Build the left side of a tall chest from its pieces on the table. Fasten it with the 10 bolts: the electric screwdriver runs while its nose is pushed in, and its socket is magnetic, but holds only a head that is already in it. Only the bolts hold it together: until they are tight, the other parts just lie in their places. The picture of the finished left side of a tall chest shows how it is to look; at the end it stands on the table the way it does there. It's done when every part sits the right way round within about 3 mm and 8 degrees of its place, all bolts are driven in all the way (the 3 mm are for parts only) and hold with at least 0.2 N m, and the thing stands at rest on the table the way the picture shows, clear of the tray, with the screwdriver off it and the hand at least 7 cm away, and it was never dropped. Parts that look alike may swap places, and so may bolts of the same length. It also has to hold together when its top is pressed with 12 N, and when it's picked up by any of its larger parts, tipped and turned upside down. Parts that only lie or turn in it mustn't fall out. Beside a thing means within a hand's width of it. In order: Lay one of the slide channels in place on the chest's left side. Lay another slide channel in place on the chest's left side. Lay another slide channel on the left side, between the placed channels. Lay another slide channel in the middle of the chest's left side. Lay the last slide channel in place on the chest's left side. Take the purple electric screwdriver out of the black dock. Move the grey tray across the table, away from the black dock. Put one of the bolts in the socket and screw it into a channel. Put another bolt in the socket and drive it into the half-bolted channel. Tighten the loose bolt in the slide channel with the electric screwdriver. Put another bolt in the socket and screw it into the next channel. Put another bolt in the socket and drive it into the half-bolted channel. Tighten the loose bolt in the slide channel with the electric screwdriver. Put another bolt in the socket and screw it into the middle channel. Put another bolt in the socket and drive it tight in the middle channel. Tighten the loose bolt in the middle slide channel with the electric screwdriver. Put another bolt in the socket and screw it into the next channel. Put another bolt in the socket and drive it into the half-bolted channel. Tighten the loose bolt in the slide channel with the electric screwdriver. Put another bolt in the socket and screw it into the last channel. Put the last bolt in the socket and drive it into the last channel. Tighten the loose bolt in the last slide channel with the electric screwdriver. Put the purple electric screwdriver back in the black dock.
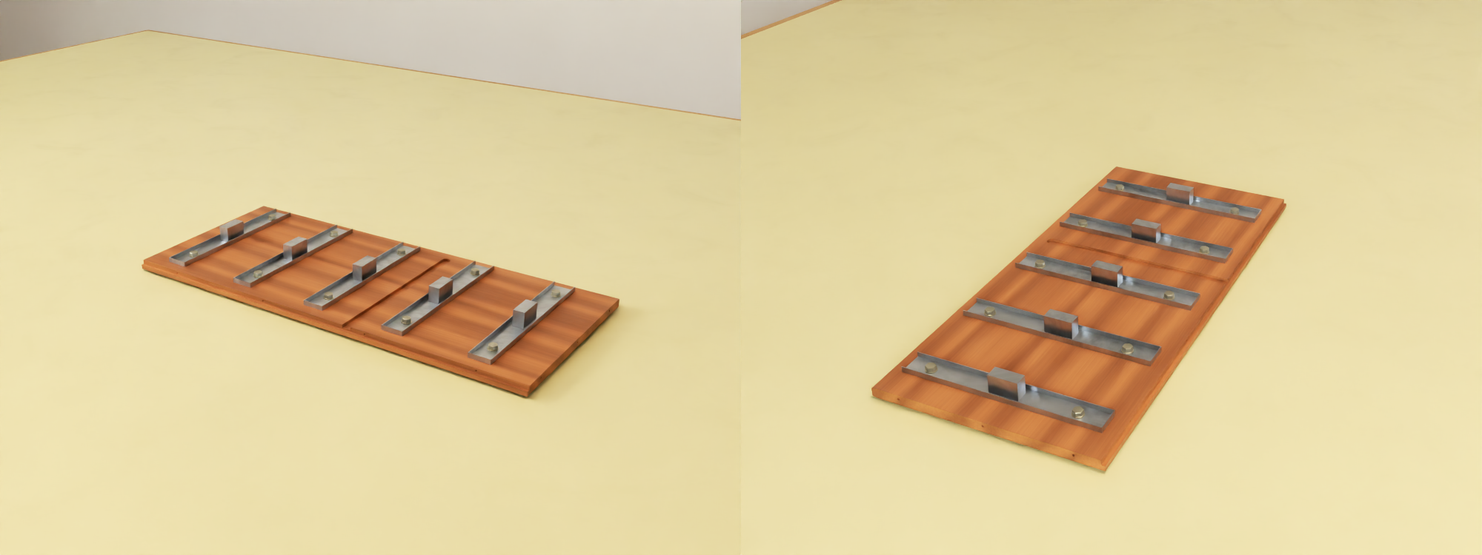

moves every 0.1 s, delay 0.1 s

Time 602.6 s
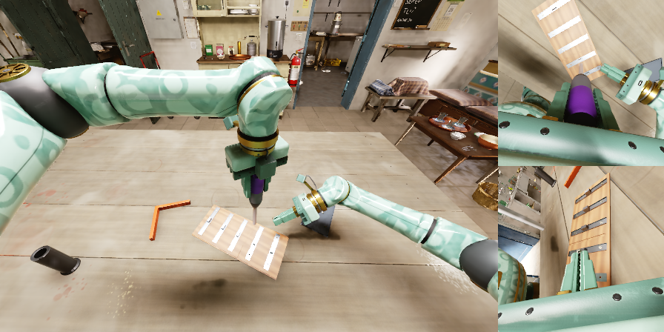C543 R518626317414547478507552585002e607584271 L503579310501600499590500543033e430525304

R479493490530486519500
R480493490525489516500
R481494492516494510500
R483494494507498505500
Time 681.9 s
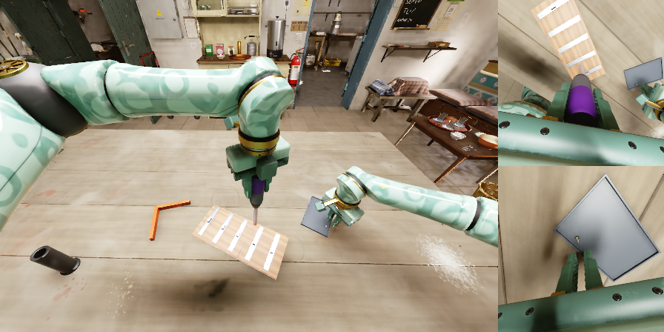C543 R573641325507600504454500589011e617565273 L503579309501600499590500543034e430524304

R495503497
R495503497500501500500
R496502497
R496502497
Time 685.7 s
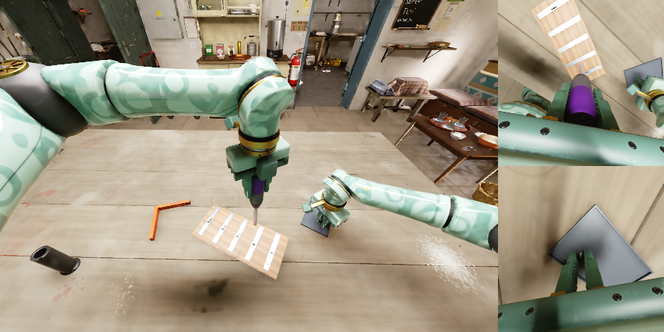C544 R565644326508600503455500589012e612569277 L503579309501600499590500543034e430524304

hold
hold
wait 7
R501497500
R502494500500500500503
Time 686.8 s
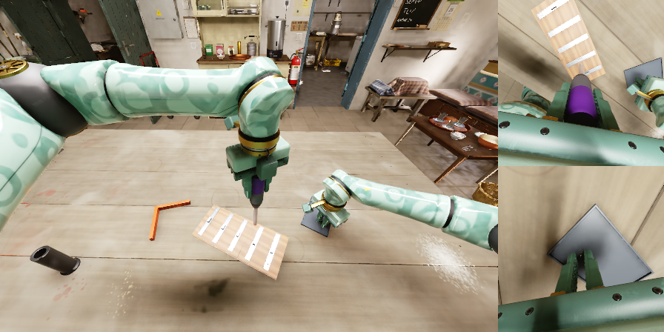C543 R565644326507600504455500589012e612569277 L503579309501600499590500543034e430524304

R503492501
R503492502500500501500
R504494502
R504496501500500501503
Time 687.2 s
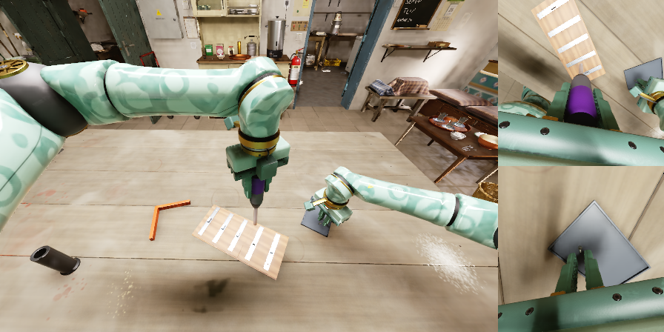C543 R566642326507600503455500589012e613567276 L503579309501600499590500543034e430524304

R502497501499500501495
hold
hold
hold
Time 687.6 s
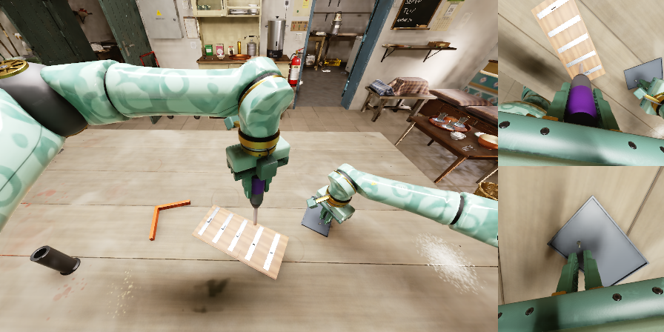C543 R567641327506600502455500589010e614566276 L503579309501600499590500543034e430524304

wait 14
R500501499501502500500
R499502498501505500500
R499503498500508500500
R498503498500510500500
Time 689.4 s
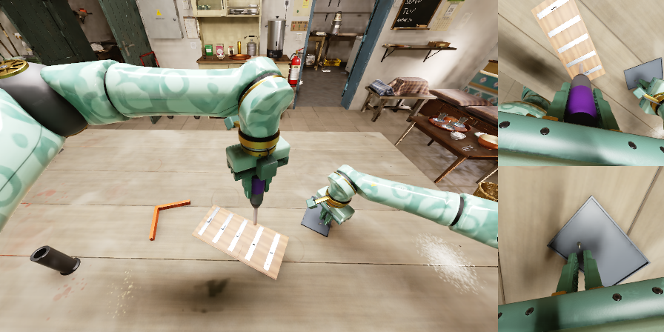C543 R567641327506600503458500591010e614567276 L503579309501600499590500543034e430524304

R498504498500509500500
R499505498500507500500
R500505499500505500500
R499504499
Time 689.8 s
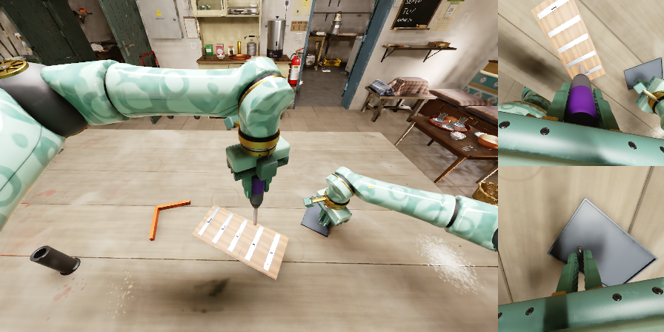C543 R566643326506600502470500595010e613569276 L503579309501600499590500543034e430524304

R499504499
R500504500
hold
R500499499
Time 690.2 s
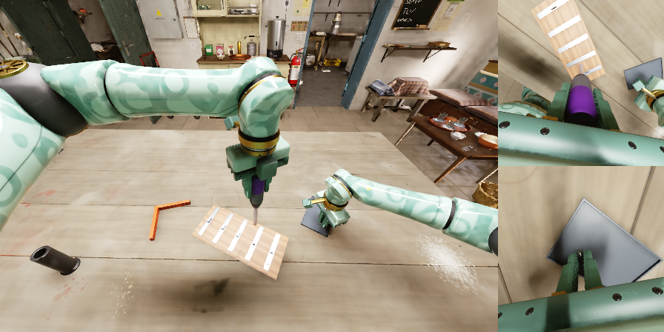C543 R566645326506600502472500596010e612570276 L503579309501600499590500543034e430524304

hold
hold
R500500500
hold
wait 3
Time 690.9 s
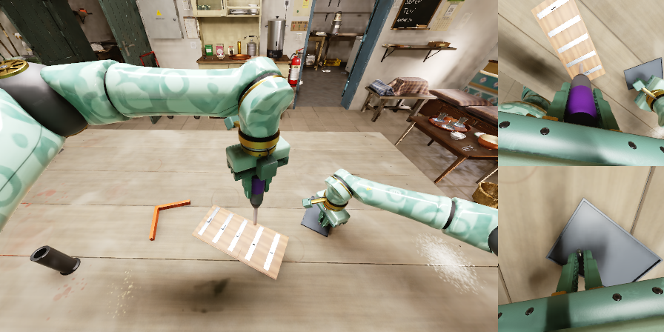C543 R566645326506600502472500596010e612570276 L503579309501600499590500543034e430524304

hold
hold
hold
hold
R501500499
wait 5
R501500500500500500497
hold
hold
R500500500500500499509
hold
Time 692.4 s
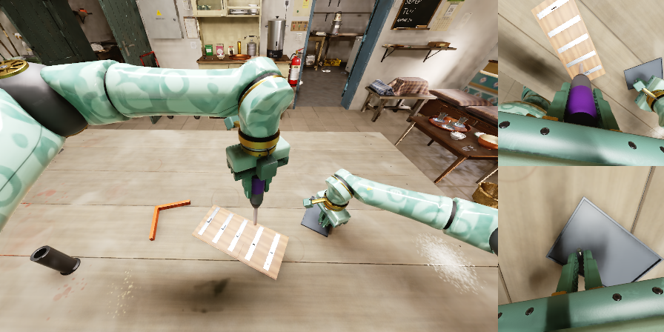C543 R566645326506600502472500596010e613570276 L503579309501600499590500543034e430524304

R500500500500500500497
hold
R500500499
R499500499500500500497
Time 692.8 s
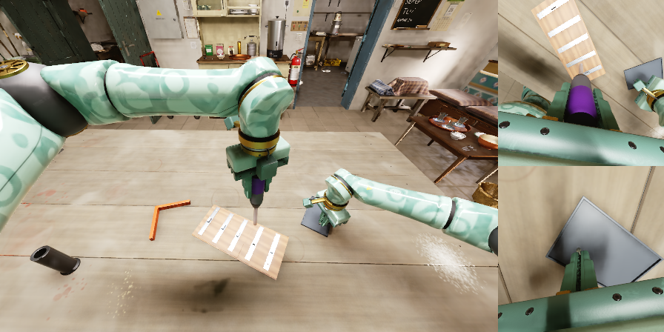C543 R566645326506600502472500596003e612569276 L503579309501600499590500543034e430524304

hold
hold
R500500500500500500509
hold
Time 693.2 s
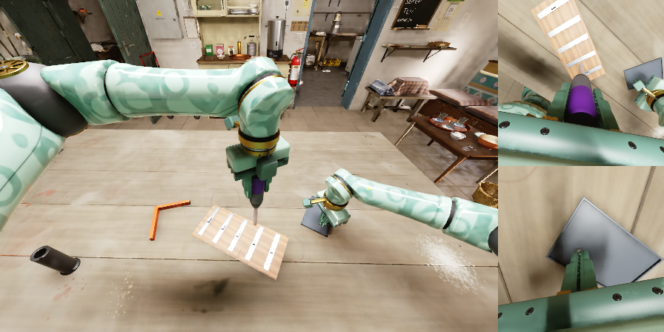C543 R566645326506600501472500596002e612570276 L503579309501600499590500543034e430524304

hold
hold
hold
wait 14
R500497499501500500505
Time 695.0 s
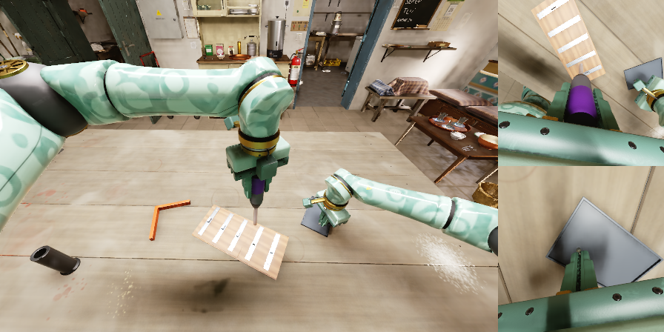C543 R566645326506600501472500596002e612570276 L503579309501600499590500543034e430524304

R500493499
R497486499500500502500
R491480497498500506500
R478480494496500514505
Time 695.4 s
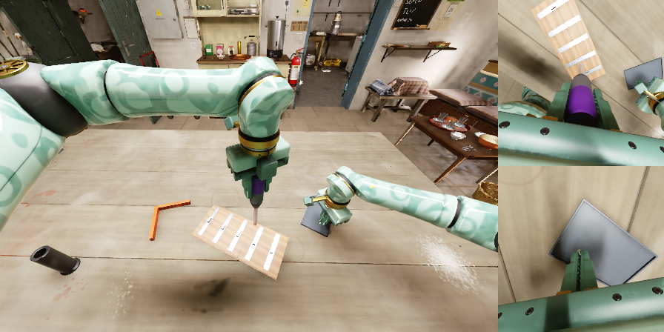C543 R565641326504600502472499596002e613568276 L503579309501600499590500543034e430524304

R462484490494501523500
R450488487492501530500
R445488485491501534500
R443488485490501536500
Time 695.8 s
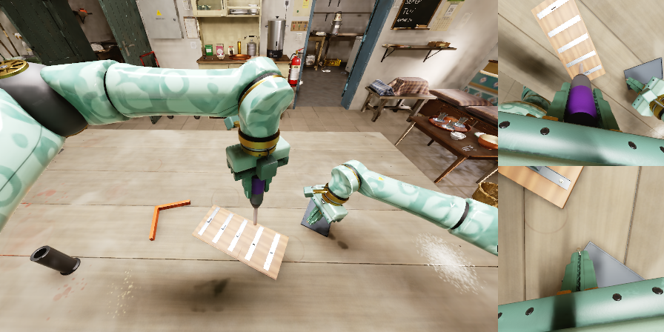C543 R549635322470595492473499596002e614570273 L503579309501600499590500543034e430524304

R443487486490501537500
R445486486490501537500
R446485486490502537500
R450485487491502534500
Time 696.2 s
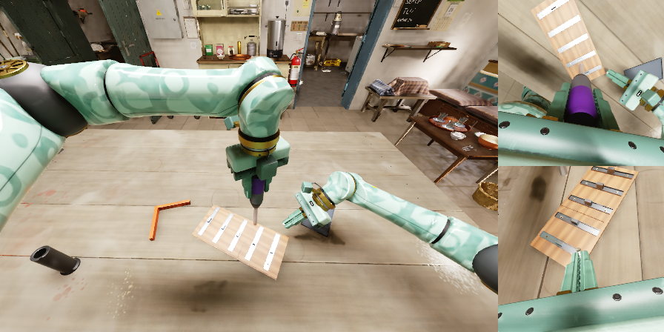C544 R525629316427565480474500597002e610581270 L503579309501600499590500543034e430524304

R455486488492501529500
R463487490494501521500
R472490492497501512500
R482493494499500505500
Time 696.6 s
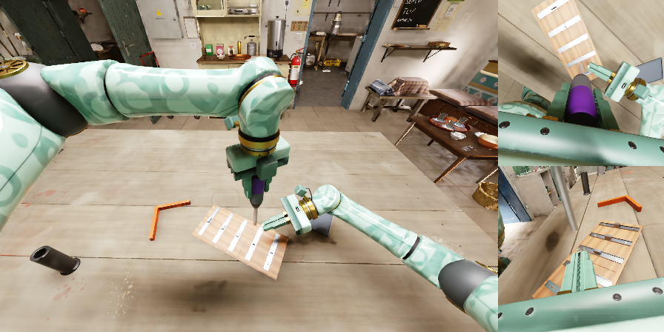C544 R508624311408532476475501597002e602594266 L503579309501600499590500543034e430524304

R489495497
R494497498
hold
hold
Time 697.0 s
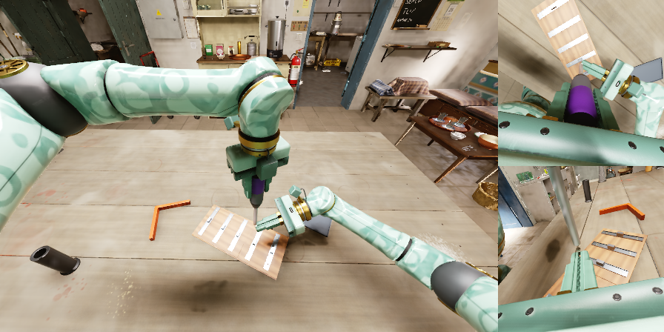C544 R504622310408530476475501597002e599596267 L503579309501600499590500543034e430524304

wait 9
R499498500
R498496499
R498495499
R499495499
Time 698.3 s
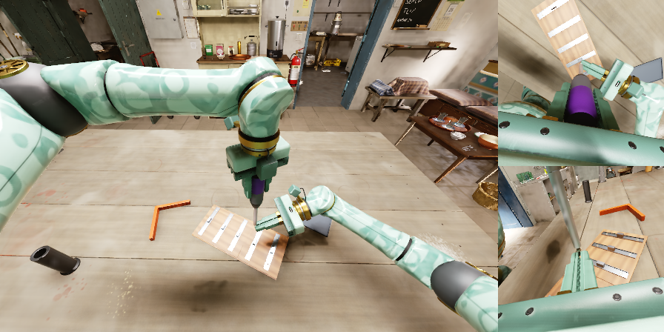C544 R503621310408530476475501597002e599596267 L503579309501600499590500543034e430524304

R500495500
R500495500
R499494500
R499492499500501501500
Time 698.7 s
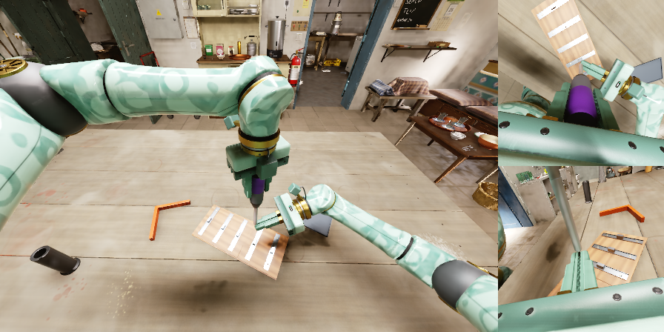C543 R503620310408530476475501597002e599595267 L503579309501600499590500543034e430524304

R499492499499501505500
R498493499497500512500
R497495499496500517500
R497496499495500520505
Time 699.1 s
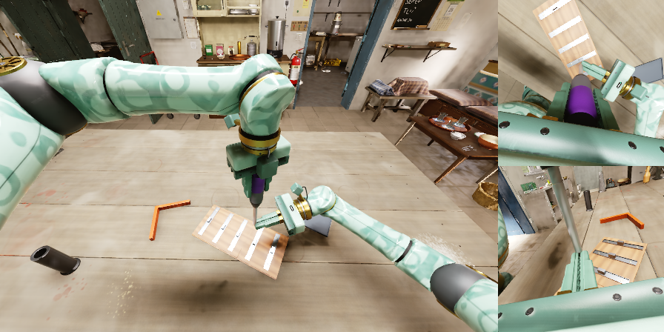C543 R503618310405520476476501597001e599596266 L503579309500600499590501543034e431523304

R498497499496500517500
R500497499498500509500
hold
R501497500
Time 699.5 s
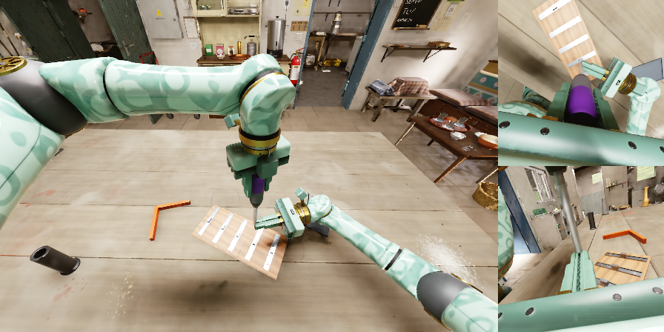C544 R503617310403502475475501597002e594601263 L503579309500600499590500543034e431523303

hold
R500498500500500501500
R499499499
R499500499
